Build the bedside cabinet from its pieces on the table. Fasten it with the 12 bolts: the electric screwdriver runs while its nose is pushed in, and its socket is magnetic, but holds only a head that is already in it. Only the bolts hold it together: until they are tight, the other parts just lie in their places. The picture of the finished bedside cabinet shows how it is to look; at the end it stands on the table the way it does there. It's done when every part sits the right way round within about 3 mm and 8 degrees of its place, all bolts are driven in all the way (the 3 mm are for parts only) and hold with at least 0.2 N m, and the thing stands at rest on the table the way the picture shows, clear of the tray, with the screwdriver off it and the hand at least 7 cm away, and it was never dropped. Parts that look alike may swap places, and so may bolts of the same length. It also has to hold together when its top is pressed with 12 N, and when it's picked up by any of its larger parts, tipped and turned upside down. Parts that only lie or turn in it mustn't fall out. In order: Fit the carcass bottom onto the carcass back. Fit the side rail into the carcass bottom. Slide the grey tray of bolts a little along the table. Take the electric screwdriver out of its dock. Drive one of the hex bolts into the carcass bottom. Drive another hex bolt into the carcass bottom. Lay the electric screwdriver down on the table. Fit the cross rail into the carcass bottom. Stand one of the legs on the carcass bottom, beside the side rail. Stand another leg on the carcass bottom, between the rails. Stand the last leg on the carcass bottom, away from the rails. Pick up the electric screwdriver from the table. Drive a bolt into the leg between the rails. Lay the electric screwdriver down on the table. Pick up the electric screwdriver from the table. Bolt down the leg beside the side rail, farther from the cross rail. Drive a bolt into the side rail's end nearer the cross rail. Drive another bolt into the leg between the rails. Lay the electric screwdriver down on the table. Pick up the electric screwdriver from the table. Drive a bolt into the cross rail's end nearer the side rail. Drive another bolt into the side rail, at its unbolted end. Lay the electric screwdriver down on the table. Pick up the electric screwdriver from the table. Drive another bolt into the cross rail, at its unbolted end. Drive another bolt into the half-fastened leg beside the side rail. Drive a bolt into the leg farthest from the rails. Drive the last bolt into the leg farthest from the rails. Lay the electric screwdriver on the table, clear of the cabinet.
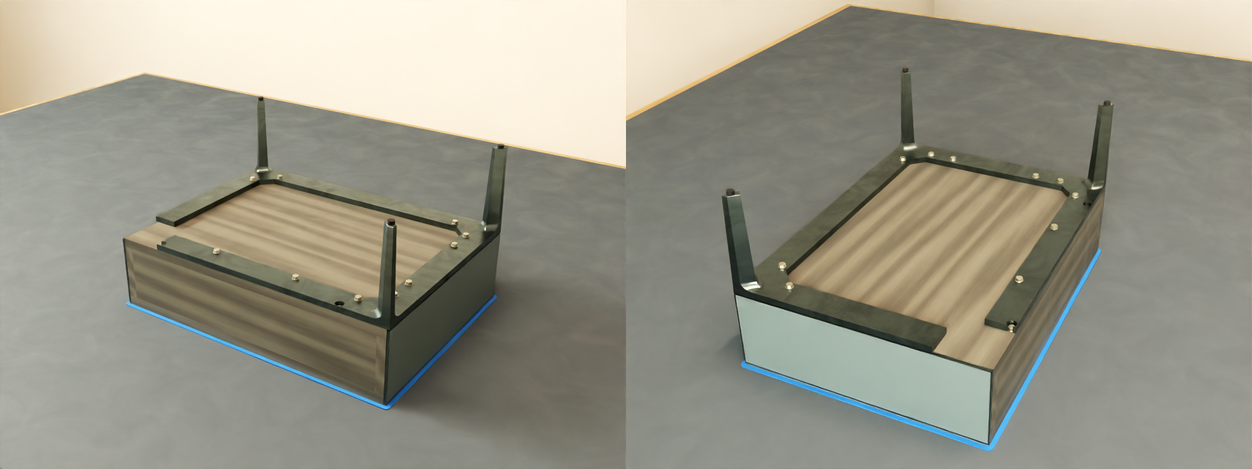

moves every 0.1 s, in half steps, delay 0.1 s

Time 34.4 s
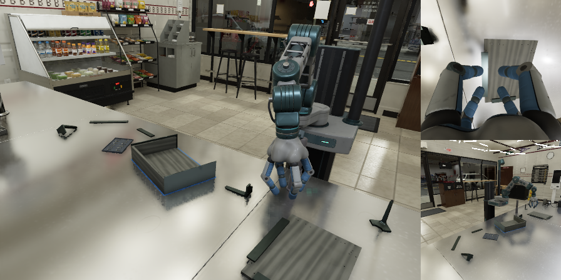C525 R563613417515598490511488401050t500465658i534500657m500534657r466500657e577516483

R465560457498502501500
R470554461
R476544465498502501500
R482532473
R489520483498502501500
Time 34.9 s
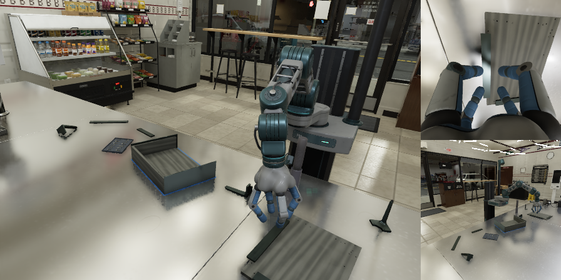C525 R555628406515598490510488401050t500465658i534500657m500534657r466500657e570532471

R492510493
hold
hold
hold
hold
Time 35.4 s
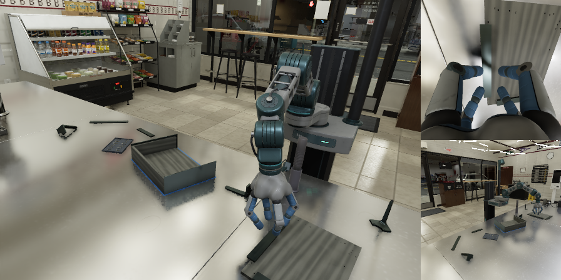C525 R553631403514598489509487401050t500465658i534500657m500534657r466500657e569535470

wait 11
R500502500t500502500i498500500m500498500r502500500
R500508500t500506498i492500497m500492497r508500497
R500518500t500511496i484500494m500484494r516500494
R501532502t500512496i481500493m500481493r519500493
R501540502t500497502i505500503m500505503r495500503
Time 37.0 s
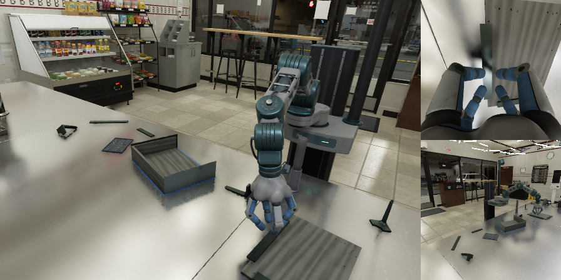C525 R553634403514598489509487401031t500474655i524500654m500524654r476500654e569536469

R499538503m500511505
R496528502t500492503i513500505r487500505
R498518501
R499510498
hold
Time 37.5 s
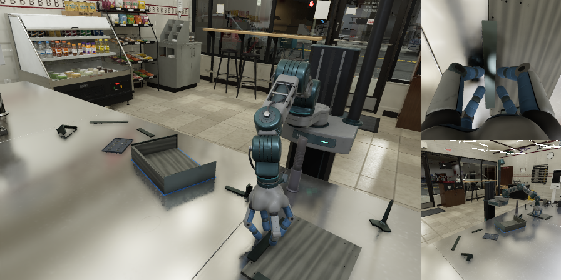C525 R553642404514598489509487401044t500468658i532500658m500531657r469500658e568541467

R500502500m500501500
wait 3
R500502500
R500506500
R500506500
R501504502
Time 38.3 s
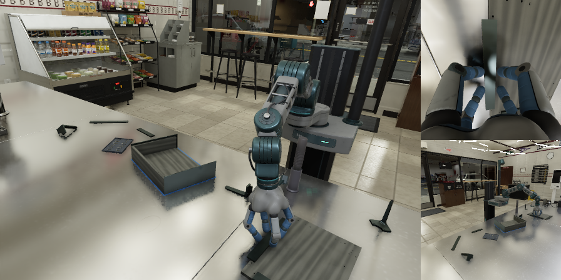C525 R553643404514598489509488401045t500468658i532500658m500532658r468500658e568542467

R501504502
R502504499
R499504498
R500504500
R500504500
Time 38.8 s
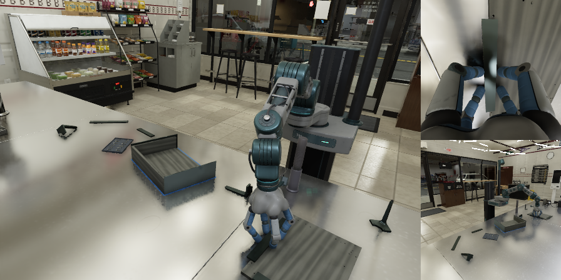C525 R553644404514598489509488401045t500468658i532500658m500532658r468500658e568542467

R500504500
R500504500
R500506500
R500508500
R500500500
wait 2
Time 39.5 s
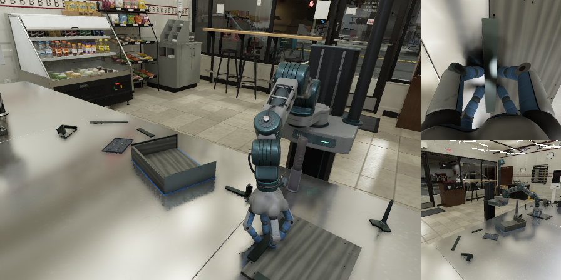C525 R553645404515598489509487401045t500468658i532500658m500532657r468500658e568542467

hold
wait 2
Rt500505500i495500500m500495500r505500500
R500500500501498502500
R500498500t500501500i494500500m500495500r501500500
Ri497500500m500498500
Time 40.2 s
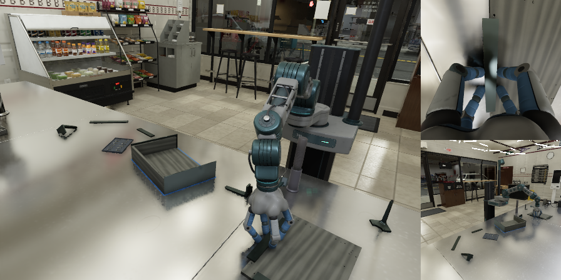C525 R553644404514598489510488401039t500471658i529500658m500529658r470500658e568542467

Rt500505498i495500498m500495498r507500497
Rt500510497i490500496m500491496r514500495
Rt500513495i485500493m500486493r519500492
R502504499t500511496m500488495r516500494
R504508498r514500494
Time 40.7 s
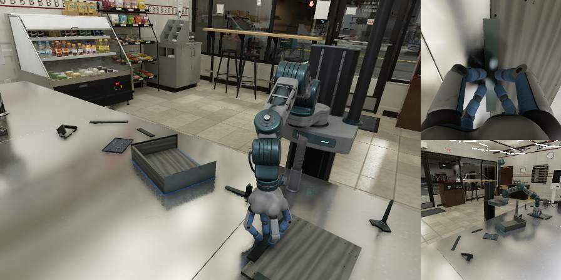C525 R552644404514598489509487401030t500475656i524500656m500524655r474500656e568542467

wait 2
Ri489499496
Ri489499496
Ri489499496r514499495
Ri489499495m499490496r514499494
Ri489499495m499490496r514499494
Rt500511495i485499493m499486494r517499492
Rt500518491i475499486m499475487r528499485
Rt500522488i469499481m499470482r533499480
R504500503501500502500t500521489i468499481m499469482r533499480
R506488504504500503500i468500480m500468480r530500482
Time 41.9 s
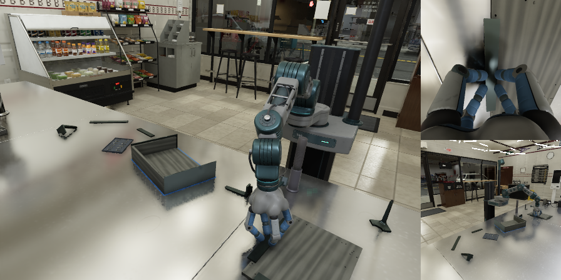C525 R553644404514598489510487401027t500478655i524500656m500524656r478500655e568542467

R510466511506500508500t500518491m500470481
R513448518511498513500
R521436525512498514500
R529436530512498516500
R536438536514498515500
